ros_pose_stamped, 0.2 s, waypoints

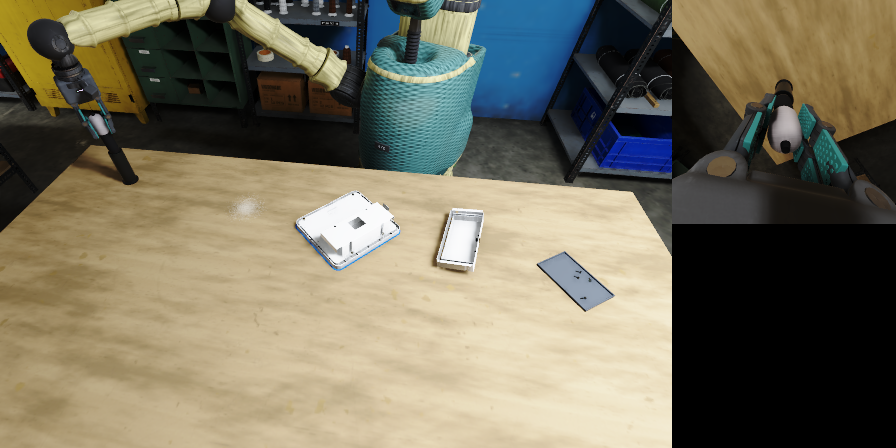R 833 -569 197, -2 -1 -100, 94 -33 -1, 33. Base. Camera 1209 475 750, -57 -38 -73, -55 83 -1
pose: {position: {x: 0.8333, y: -0.5686, z: 0.1966}, orientation: {x: -0.817, y: -0.577, z: 0.008, w: 0.002}}
gripper: {position: 0.0326}
base: {forward: 0.0000, left: 0.0000, turn_left: 0.000}

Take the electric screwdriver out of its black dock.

pose: {position: {x: 0.8329, y: -0.5685, z: 0.1977}, orientation: {x: -0.817, y: -0.577, z: 0.009, w: 0.002}}
gripper: {position: 0.0002}
